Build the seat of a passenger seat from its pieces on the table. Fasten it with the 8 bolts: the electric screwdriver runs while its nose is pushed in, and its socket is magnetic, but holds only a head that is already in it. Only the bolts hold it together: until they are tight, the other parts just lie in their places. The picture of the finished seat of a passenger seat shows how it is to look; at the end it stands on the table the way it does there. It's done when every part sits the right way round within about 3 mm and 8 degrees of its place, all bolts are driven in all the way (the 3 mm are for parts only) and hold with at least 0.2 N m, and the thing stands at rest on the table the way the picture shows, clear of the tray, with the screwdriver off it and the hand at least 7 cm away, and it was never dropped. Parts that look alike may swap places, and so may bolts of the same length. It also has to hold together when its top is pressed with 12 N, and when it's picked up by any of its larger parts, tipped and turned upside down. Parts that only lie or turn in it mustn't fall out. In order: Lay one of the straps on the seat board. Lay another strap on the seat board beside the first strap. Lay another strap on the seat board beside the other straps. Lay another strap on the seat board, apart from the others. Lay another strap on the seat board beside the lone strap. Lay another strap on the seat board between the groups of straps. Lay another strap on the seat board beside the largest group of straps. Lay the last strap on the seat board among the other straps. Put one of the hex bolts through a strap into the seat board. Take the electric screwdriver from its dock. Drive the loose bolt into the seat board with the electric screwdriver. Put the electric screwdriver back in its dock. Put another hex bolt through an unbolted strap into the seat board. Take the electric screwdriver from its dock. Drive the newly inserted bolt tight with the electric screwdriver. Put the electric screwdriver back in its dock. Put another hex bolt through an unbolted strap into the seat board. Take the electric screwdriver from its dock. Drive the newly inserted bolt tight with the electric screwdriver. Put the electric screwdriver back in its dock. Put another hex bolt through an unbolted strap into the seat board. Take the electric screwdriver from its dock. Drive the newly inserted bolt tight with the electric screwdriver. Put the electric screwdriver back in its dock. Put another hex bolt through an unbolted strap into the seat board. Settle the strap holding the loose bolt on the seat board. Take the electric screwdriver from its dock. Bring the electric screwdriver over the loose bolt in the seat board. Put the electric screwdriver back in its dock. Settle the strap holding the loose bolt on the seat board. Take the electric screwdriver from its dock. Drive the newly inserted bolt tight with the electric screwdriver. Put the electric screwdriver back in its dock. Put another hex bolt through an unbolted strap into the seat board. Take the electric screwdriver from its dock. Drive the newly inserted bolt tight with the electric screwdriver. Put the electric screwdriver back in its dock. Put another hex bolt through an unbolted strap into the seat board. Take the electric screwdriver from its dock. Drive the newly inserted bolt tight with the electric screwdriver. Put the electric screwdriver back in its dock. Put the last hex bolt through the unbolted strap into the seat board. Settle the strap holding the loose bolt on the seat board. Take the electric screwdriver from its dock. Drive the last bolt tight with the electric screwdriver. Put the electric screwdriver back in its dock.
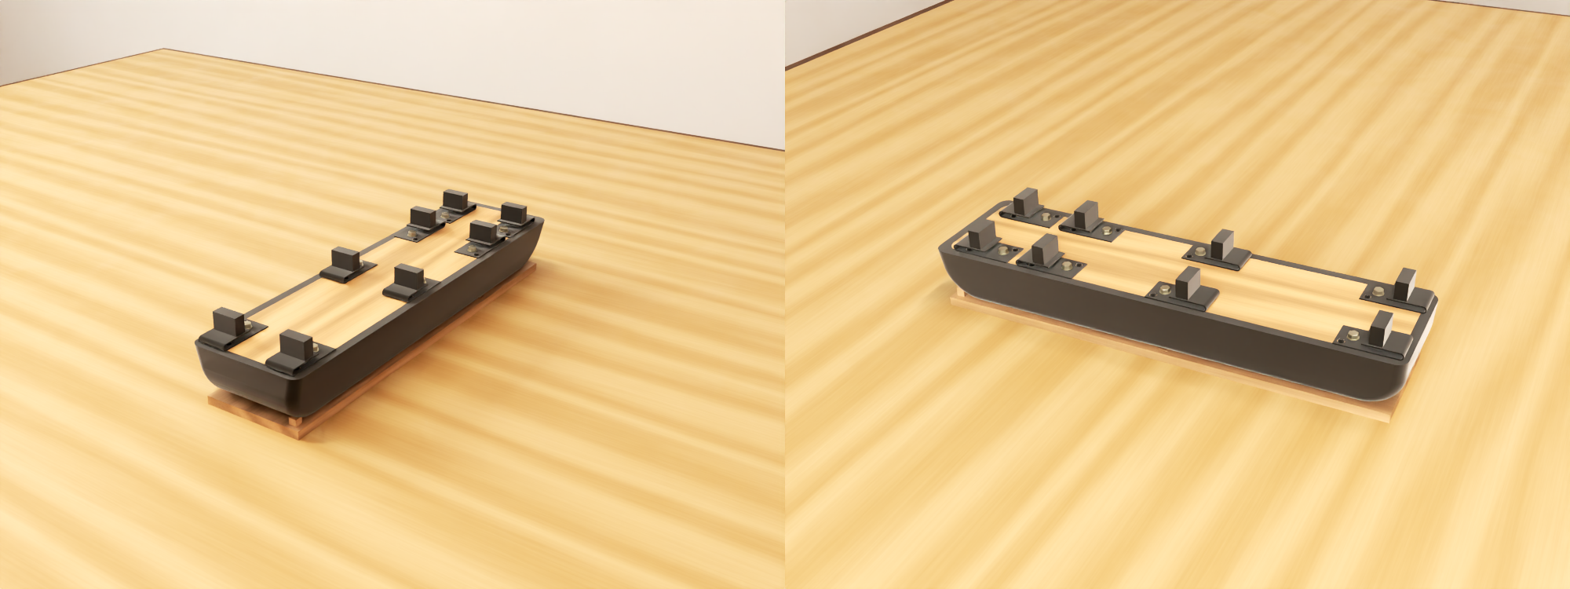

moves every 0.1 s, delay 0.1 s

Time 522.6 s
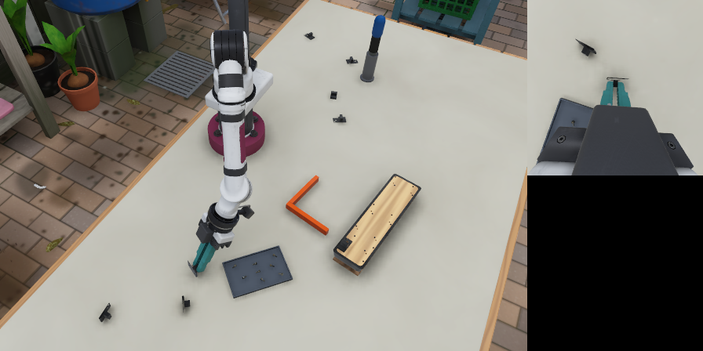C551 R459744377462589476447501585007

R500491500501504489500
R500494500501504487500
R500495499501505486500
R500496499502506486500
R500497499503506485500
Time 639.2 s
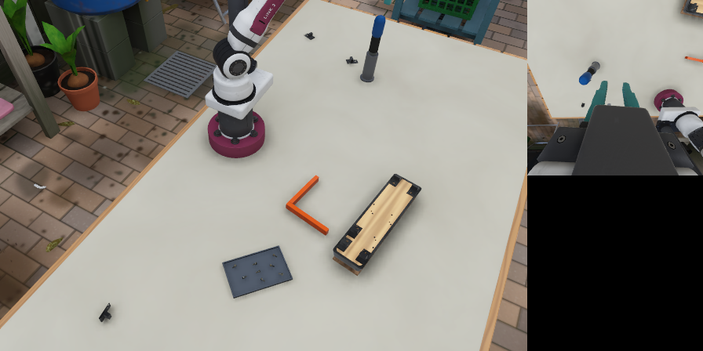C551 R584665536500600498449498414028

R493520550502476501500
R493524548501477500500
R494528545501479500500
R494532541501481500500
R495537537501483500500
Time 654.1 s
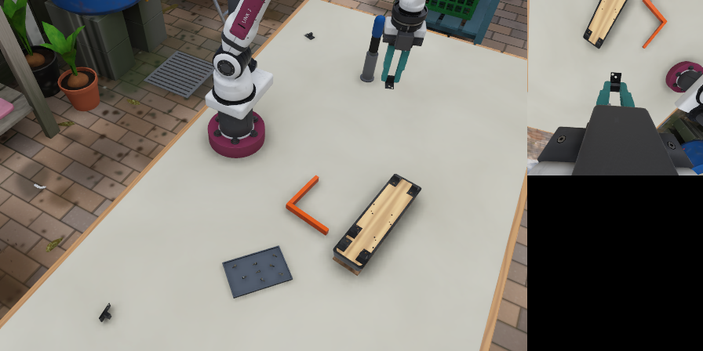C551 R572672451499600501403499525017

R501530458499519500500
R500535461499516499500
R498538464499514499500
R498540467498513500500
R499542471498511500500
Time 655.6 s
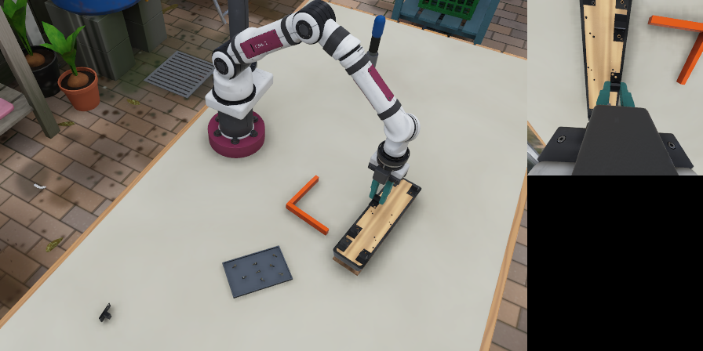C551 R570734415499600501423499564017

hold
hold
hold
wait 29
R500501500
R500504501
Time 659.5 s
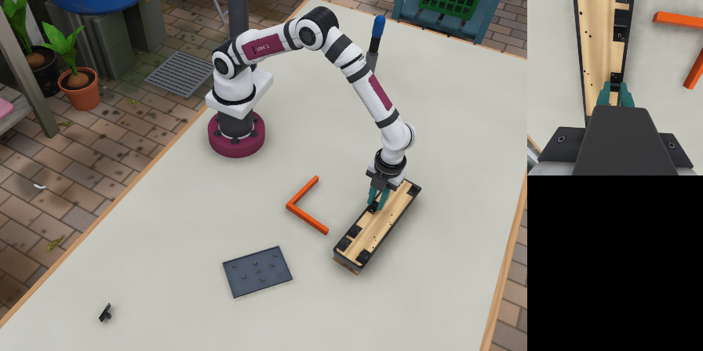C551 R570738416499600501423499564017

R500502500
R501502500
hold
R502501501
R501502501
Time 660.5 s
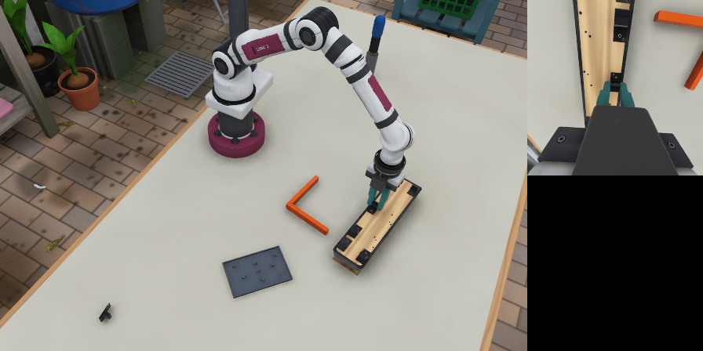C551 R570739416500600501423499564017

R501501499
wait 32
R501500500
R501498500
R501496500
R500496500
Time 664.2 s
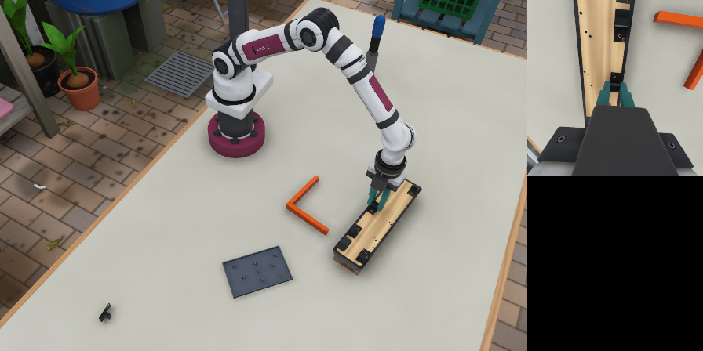C551 R570738415499600501423499564017

R500497500
R500499500
hold
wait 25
R500501500
R499502500
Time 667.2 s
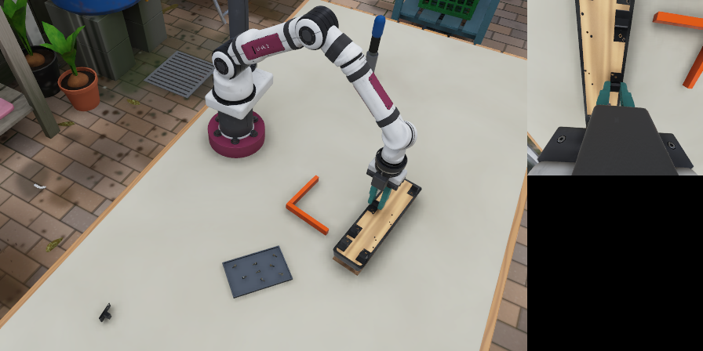C551 R570737415499600501423499564017

R499502500500501500500
R500502500
R500502500
R499501500
R499502500
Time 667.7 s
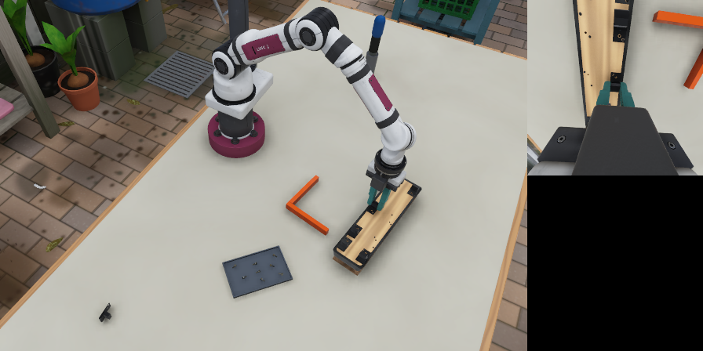C551 R570739415500600501424499565017

R499503500
R500504500
hold
R500503501
hold
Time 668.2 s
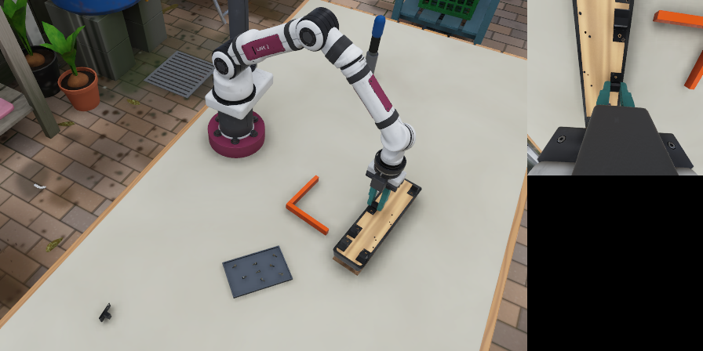C551 R570739416500600500424499565017

R499503501
hold
R499503500
hold
R499503499
hold
R499503498
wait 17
R500503498499501500500
hold
hold
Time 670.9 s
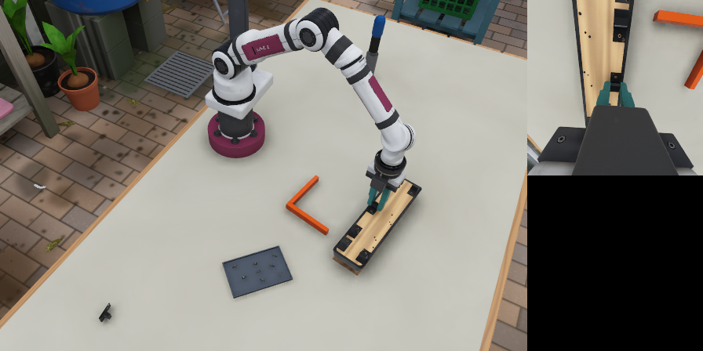C551 R570739415500600501424499565017

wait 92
R499502499
R499502499499500500515
R499502499500500501510
hold
hold
hold
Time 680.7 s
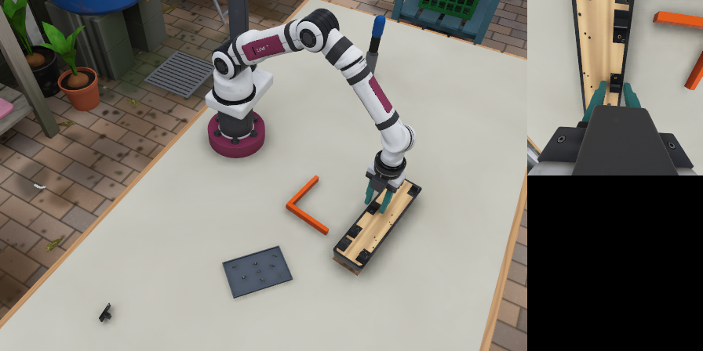C551 R569739415499600501424499565027

hold
R500499500
R500493500
R498487499
R485484492499502499500
R469484485499504499500
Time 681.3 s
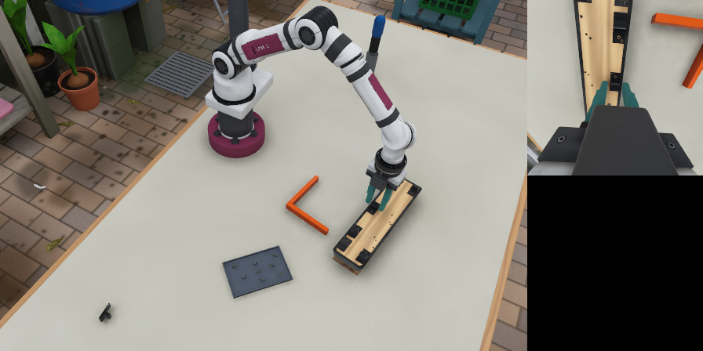C551 R567735414500600500425500566027

R458489481500507500500
R452494481499509500519
R452496481499510499500
R453498480499511500500
R453500480498512500500
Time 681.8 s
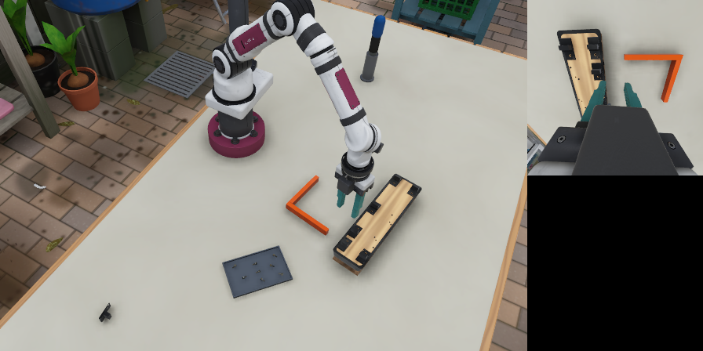C551 R542731404502600499437503578046

R452501480498512500500
R451502480498513500500
R452503480498513500500
R453503480498512501500
R453502480498512501500
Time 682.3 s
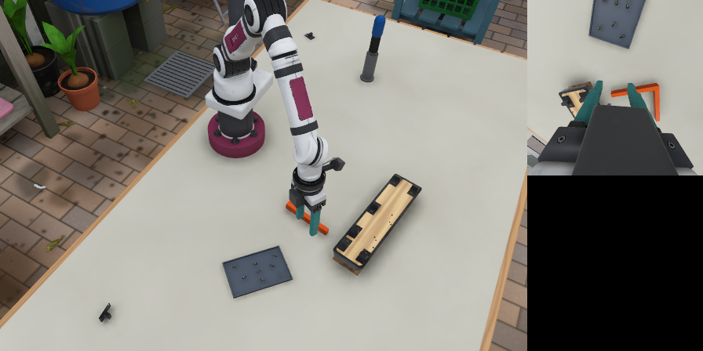C551 R519732394504600495455506589046

R452502480498513501500
R451502479498513500500
R450501479497513500500
R449501480497513501500
R449502480498513501500
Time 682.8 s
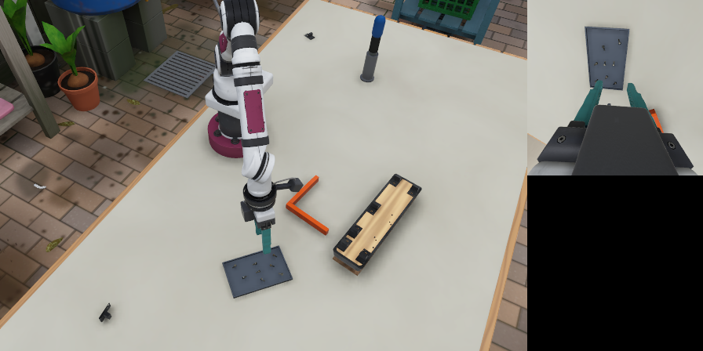C551 R492732384503600491477510597046

R450503480498513501500
R451505480497513502500
R451505480497513502500
R451504480497513501500
R450504480497513501500
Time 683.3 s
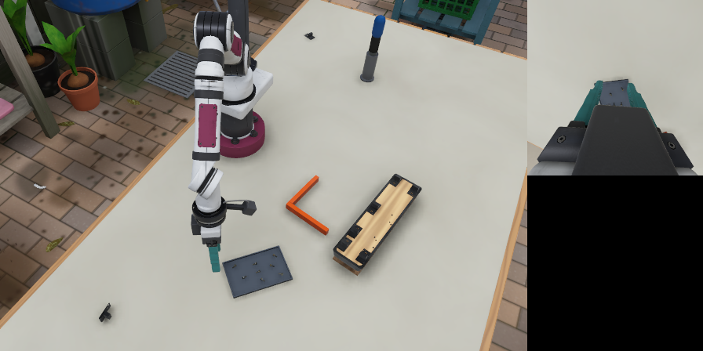C551 R463735372500599486503514599046

R450503481498512502500
R450503480498512502500
R450504478497512502500
R451505477497512502500
R452507477497512502500
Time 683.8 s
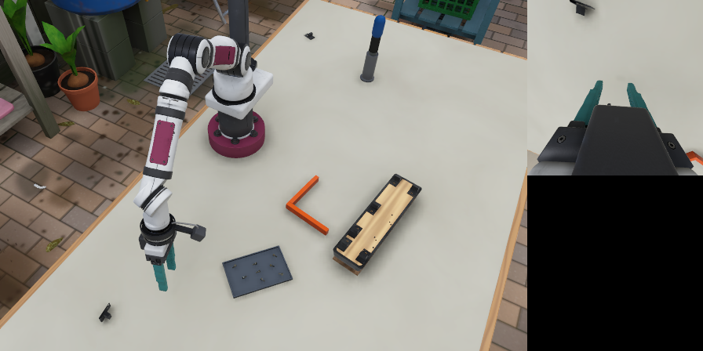C551 R436737362495599484525517595046

R454508479498511502500
R458509482498509501500
R462509484498507501500
R470510486498504502500
R477510489498502502500
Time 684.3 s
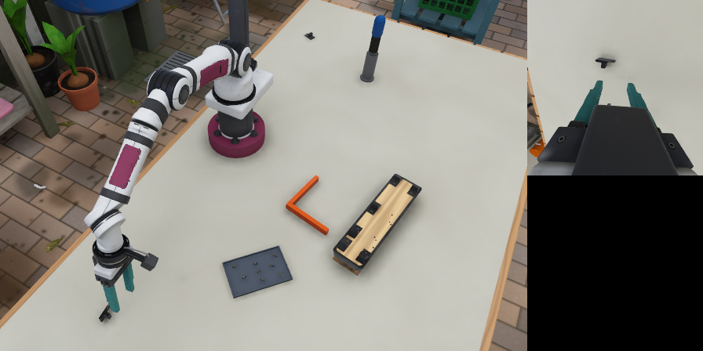C551 R417741354492598483538518591046

R486509493
R493507496
R497504498
R499502499
hold
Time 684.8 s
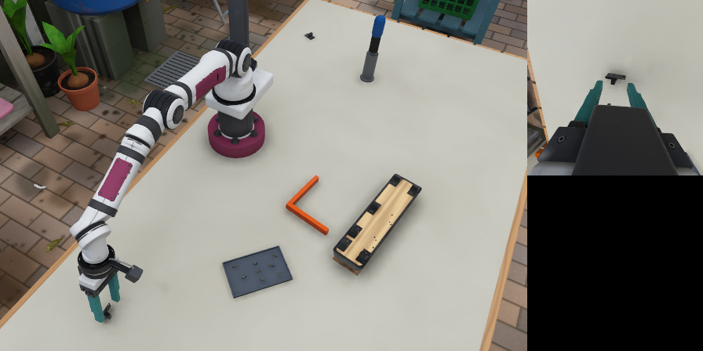C551 R411744351491598482539520590046

hold
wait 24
R500501500500501500497
R500503498
R500506496
R500510495500499500497
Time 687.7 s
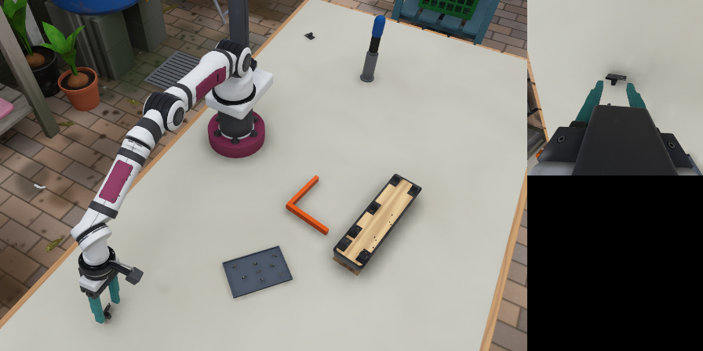C551 R411746350490598482539520590043

R500512497
R499509498500500500497
R499504499
R499502500499500500497
hold
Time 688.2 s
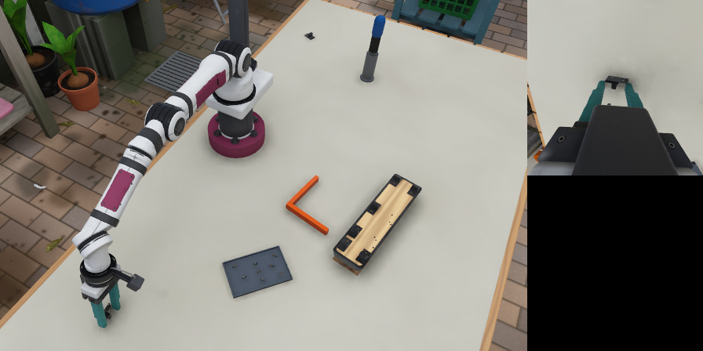C551 R411750349491598482539520590035

R500500500500500500497
hold
R500500500500500500497
hold
R500500500500500500497
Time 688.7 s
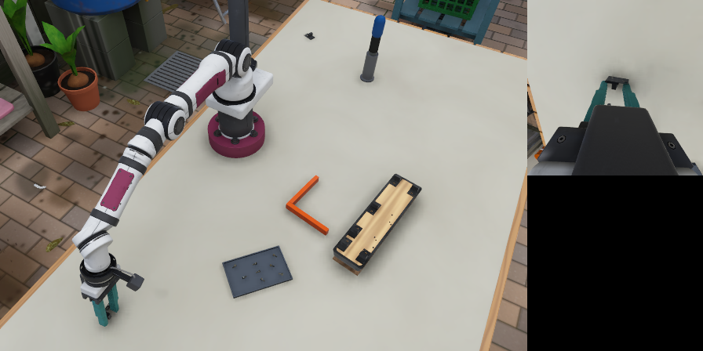C551 R411750349491598482539520590029

hold
R500500500500500500497
hold
R500500500500500500497
hold
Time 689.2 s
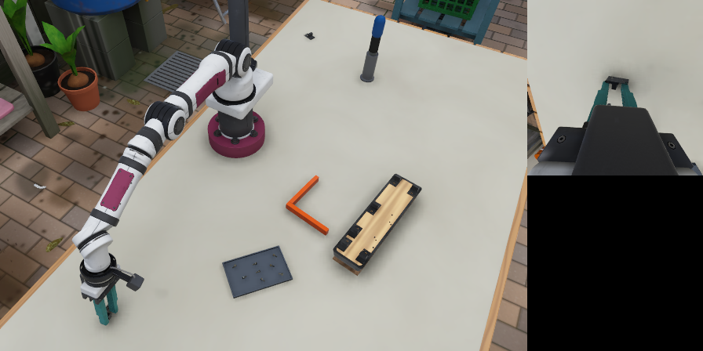C551 R411750349491598482539520590020

R500500500500500500497
hold
R500500500500500500497
hold
R500500500500500500497
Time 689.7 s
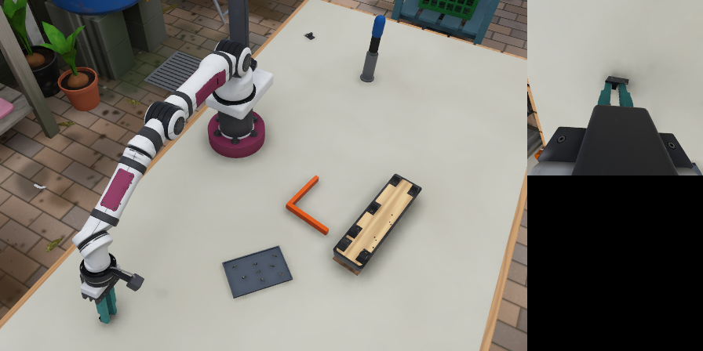C551 R411750349491598482539520590011

hold
R500500500500500500497
hold
hold
hold
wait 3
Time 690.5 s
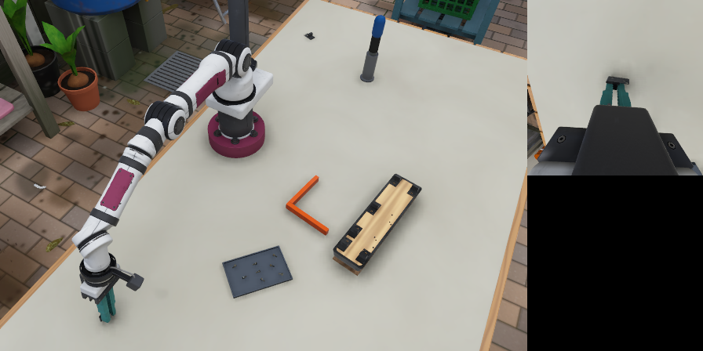C551 R411749349491598482539520590008

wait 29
R501499500
R501493500
R503486502500497500500
R508482508501491500500
R514483515502481500500
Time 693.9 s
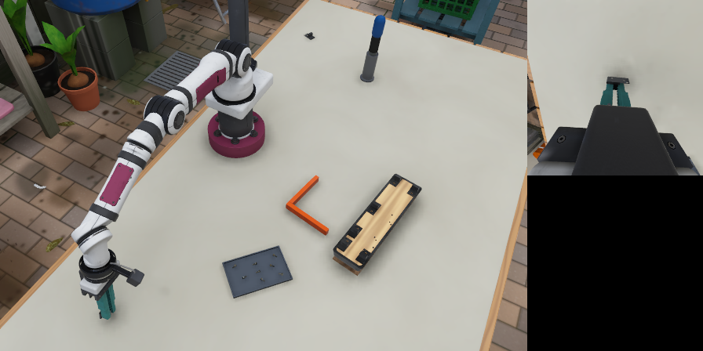C551 R413744351492598482533520592007

R520487521504468500500
R524492525504459499500
R526495526504455499500
R526498526503454499500
R525501526501454498500
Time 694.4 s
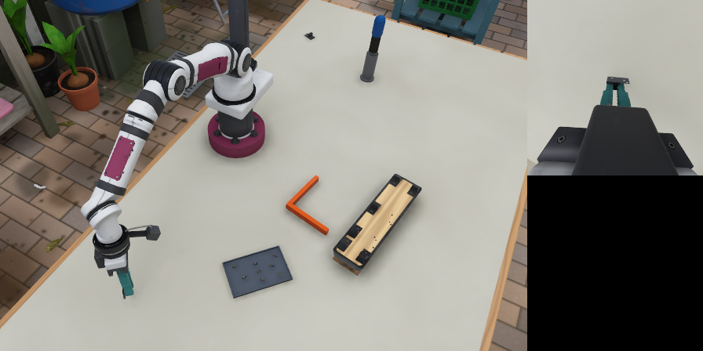C551 R425740363504599485462515591007

R524505525500454497500
R525509525499454497500
R523514523499461497500
R518517518499475498500
R512516511499487499500
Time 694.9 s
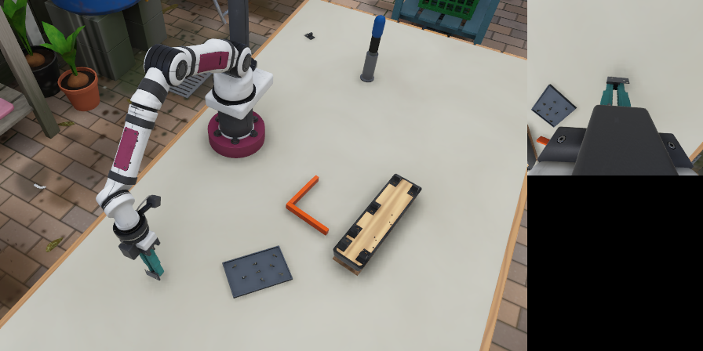C551 R437746375517598490412520543007

R505512505500495499500
R501507501
hold
hold
R500502500
hold
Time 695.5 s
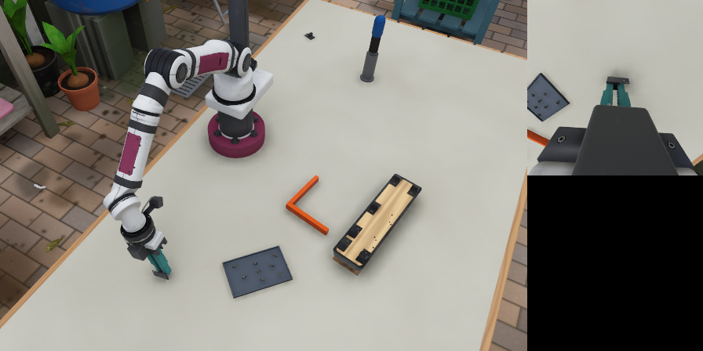C551 R439749376518598490410520539007

hold
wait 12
R500502500500500500515
hold
hold
hold
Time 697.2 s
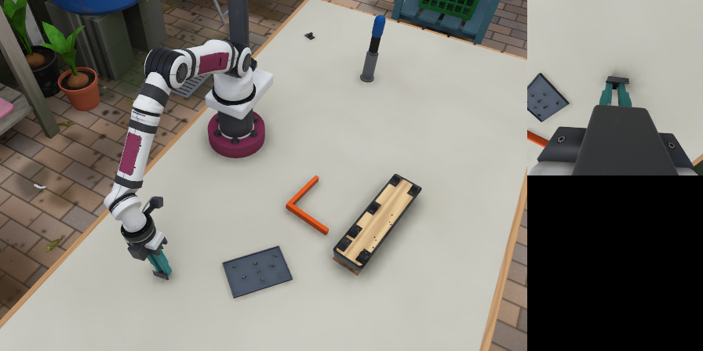C551 R439750376518598490410520539022

R500499500
R501493500
R501485500
R501474502498501504500
R501467505495501509524
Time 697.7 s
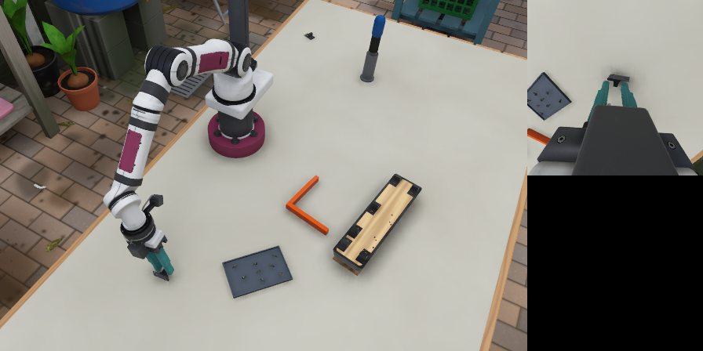C551 R439745376517598490410520539022

R501476506493501514500
R501491506491502518500
R501506503492502515500
R500516500494501510500
R499516499
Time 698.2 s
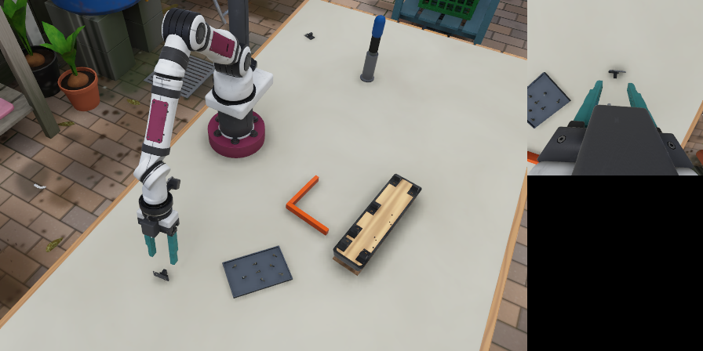C551 R439740379489596475409500541046

R500510498
R500505499
R500502500
hold
hold
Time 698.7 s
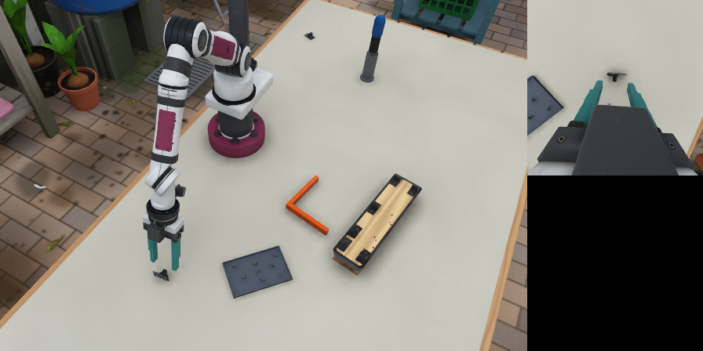C551 R439743378489596475409500541046

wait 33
R500501500500500500497
R500504499500500500508
R499507497
R499510496500500500497
R499511496
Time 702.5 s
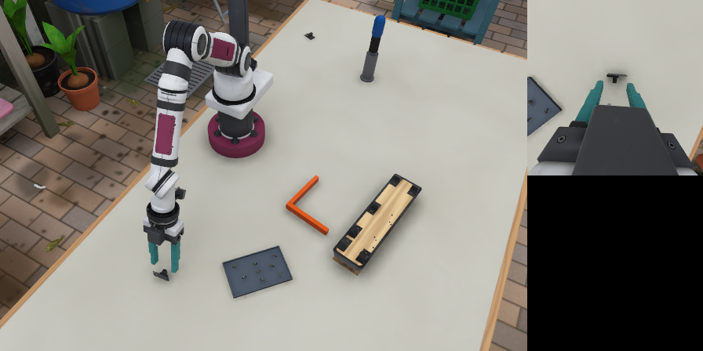C551 R439746377489596475409500541044

R500508497
R500505499499500500497
hold
R500500500500500501497
hold
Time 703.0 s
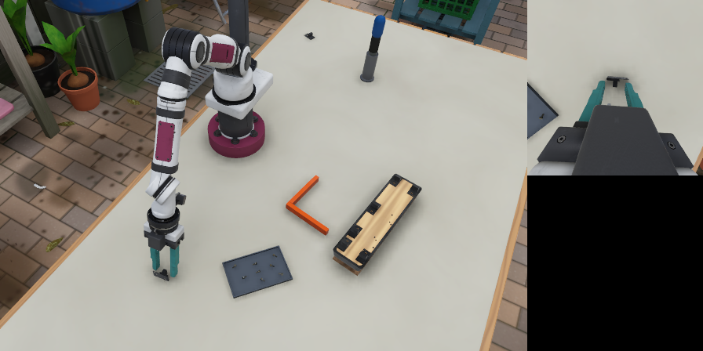C551 R439749376488596474409499541034

R500500500500500500497
hold
R500500500500500500497
hold
R500500500500500500497
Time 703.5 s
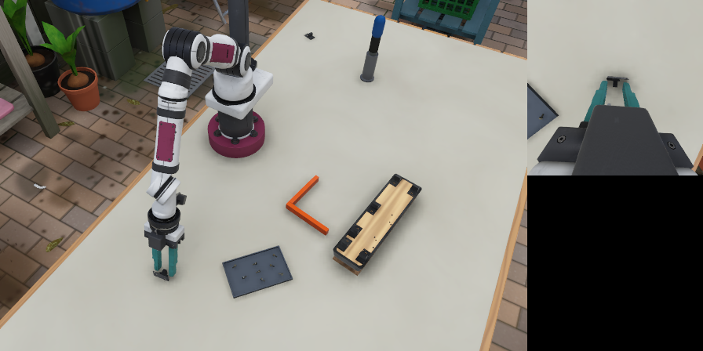C551 R439749376488596474409499541028

hold
R500500500500500500497
hold
R500500500500500500497
hold
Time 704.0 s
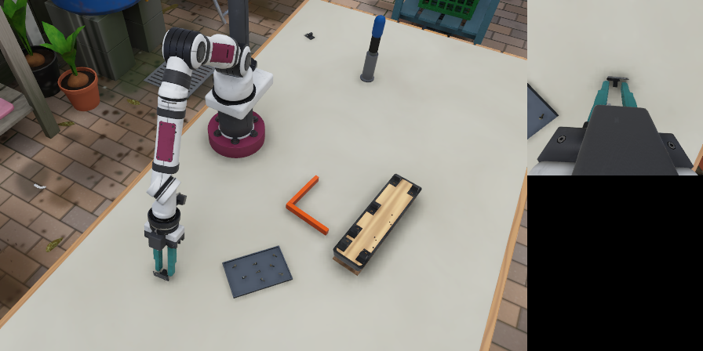C551 R439749376488596474409499541019

R500500500500500500497
hold
R500500500500500500497
hold
R500500500500500500497
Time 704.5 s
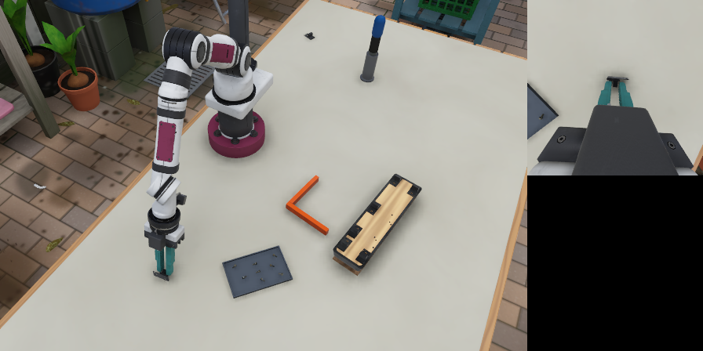C551 R439749376488596474409499541013

hold
R500500500500500500497
hold
hold
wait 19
R500498500
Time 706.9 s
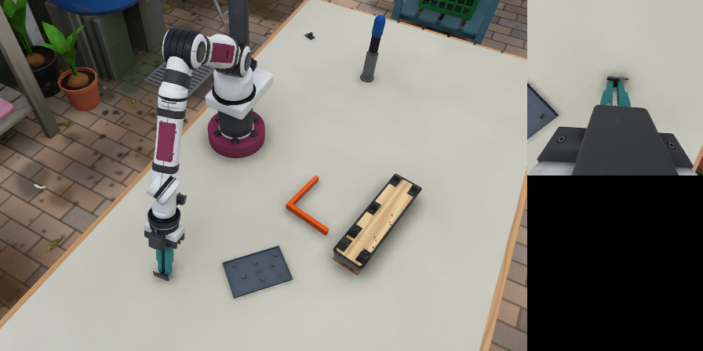C551 R439749376488596474409499541007

R499493500
R502487500500502498500
R508482500499507494500
R514482501499513489500
R518487502499520482500
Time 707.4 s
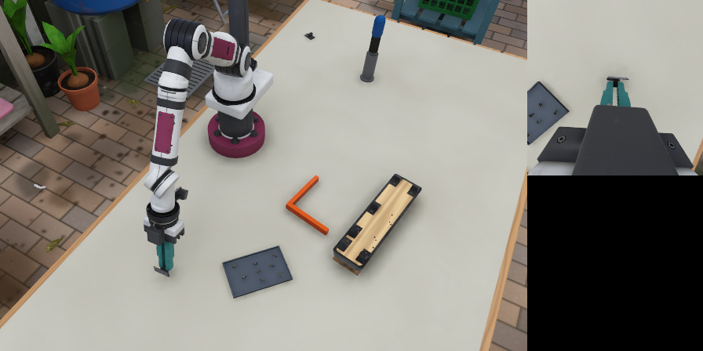C551 R443741377496597474416511554007

R519492502500527476500
R518496501502531472500
R518498500504533470500
R519499500507533469500
R520501501511532469500
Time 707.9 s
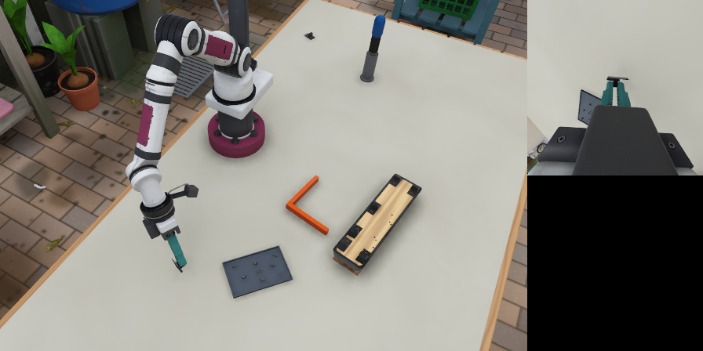C551 R452739377527592473467535588007

R520504501515531469500
R519508501517529471500
R518513501517525474500
R514515500515520479500
R508511500511513485500
